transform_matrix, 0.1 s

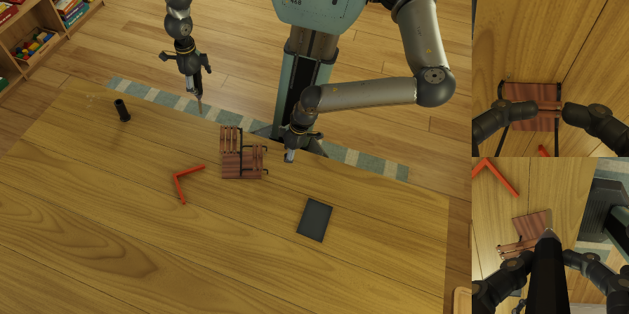R 433 -280 354, -4 11 -99, -98 -20 1, 21, tips 0 -22 145, 23 77 145, 0 17 145, -23 78 145. L 443 54 158, 2 -12 -99, 95 31 -2, 20, tips 0 19 128, 23 -103 129, 0 -18 131, -23 -103 129. Base. Camera 1106 123 1143, -50 -20 -85, -37 93 0
right matrix: 0.197 -0.980 -0.037 0.433 -0.973 -0.200 0.112 -0.280 -0.117 0.014 -0.993 0.354; gripper: 0.021; thumb: 0.000 -0.022 0.145; index: 0.023 0.077 0.145; middle: 0.000 0.017 0.145; ring: -0.023 0.078 0.145
left matrix: -0.306 0.952 0.022 0.443 0.944 0.306 -0.121 0.054 -0.122 -0.016 -0.992 0.158; gripper: 0.020; thumb: 0.000 0.019 0.128; index: 0.023 -0.103 0.129; middle: 0.000 -0.018 0.131; ring: -0.023 -0.103 0.129
base: 0.000 0.000 0.000

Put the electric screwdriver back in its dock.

right matrix: 0.197 -0.980 -0.037 0.435 -0.974 -0.200 0.104 -0.327 -0.109 0.015 -0.994 0.345; gripper: 0.007; thumb: 0.000 -0.002 0.137; middle: 0.000 -0.012 0.129
left matrix: -0.323 0.946 0.034 0.441 0.935 0.325 -0.144 0.010 -0.147 -0.015 -0.989 0.141; gripper: 0.025; thumb: 0.000 0.023 0.129; middle: 0.000 -0.021 0.131; ring: -0.023 -0.102 0.129
